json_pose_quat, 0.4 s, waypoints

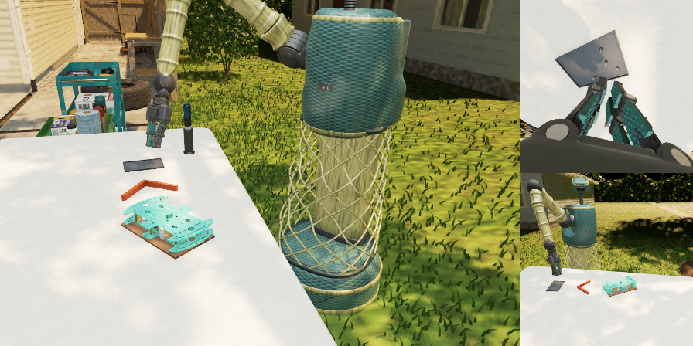R 671 -478 94, 39 8 -92, -27 96 -3, 11. Base. Camera 1633 641 599, -77 -50 -40, -56 83 3
{"arm": {"position": [0.671, -0.478, 0.094], "rotation": [0.205, -0.134, 0.969, 0.013], "gripper": 0.011}, "base": [0.000, 0.000, 0.000]}

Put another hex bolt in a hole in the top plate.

{"arm": {"position": [0.652, -0.497, 0.073], "rotation": [0.216, -0.102, 0.971, 0.021]}}
